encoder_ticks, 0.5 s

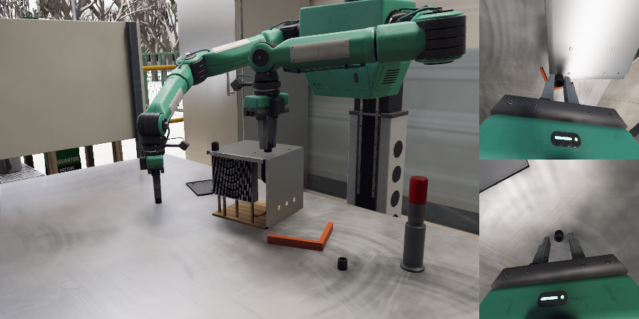R joints 75 30 -102 64 -93 67 -114, 701 -250 35, -1 0 -100, 50 87 0, 38. L joints 86 33 -93 97 -94 86 155, 599 126 222, -1 0 -100, -100 -1 1, 19. Torso joints 689. Camera 1343 864 438, -64 -73 -24, -75 67 -3
2904,2392,883,2781,986,2808,752,38,3025,2420,993,3149,977,3023,3808,19,689

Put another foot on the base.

2890,2384,881,2767,981,2794,749,38,3016,2415,988,3144,968,3014,3809,0,689
